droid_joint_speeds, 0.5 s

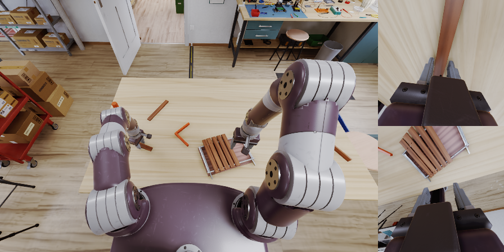R joints 7 13 31 118 0 17 0, 348 -225 1053, 0 0 -100, -13 -99 0, 60. L joints 19 86 14 56 -1 24 52, 488 332 776, -2 0 -100, 94 -35 -2, 36. Torso joints 859. Base. Camera 14 2 1723, 55 1 -83, 2 -100 0

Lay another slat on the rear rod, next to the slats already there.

[0.00, 0.00, 0.00, 0.00, 0.00, 0.00, 0.00, 0.37, 0.00, -0.01, 0.01, 0.01, 0.01, -0.02, -0.01, 0.75, 0.000, 0.000, 0.000, 0.000]
